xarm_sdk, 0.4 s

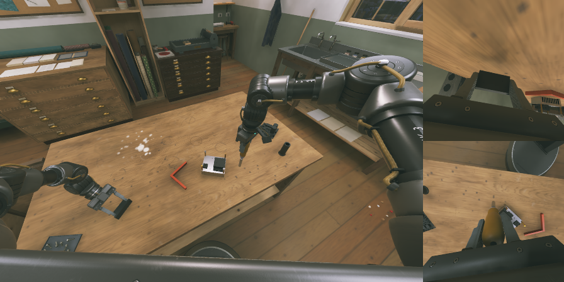R 545 -136 291, 1 0 -100, -75 66 -1, 35. L 335 469 51, -24 -66 -71, 94 -34 0, 64. Base. Camera 129 3 798, 66 2 -75, 3 -100 0
right.set_servo_cartesian([544.8, -136.5, 290.6, -179.7, 0.3, -131.5])
right.set_gripper_position(268)
left.set_servo_cartesian([335.3, 468.6, 51.1, -179.9, 45.0, 70.0])
left.set_gripper_position(491)
base.move(0.0, 0.0, 0.0)

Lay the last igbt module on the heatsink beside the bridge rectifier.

right.set_servo_cartesian([544.7, -136.6, 291.5, -179.7, 0.3, -131.5])
right.set_gripper_position(0)
left.set_servo_cartesian([335.5, 467.7, 53.7, -184.0, 44.3, 65.6])
left.set_gripper_position(414)
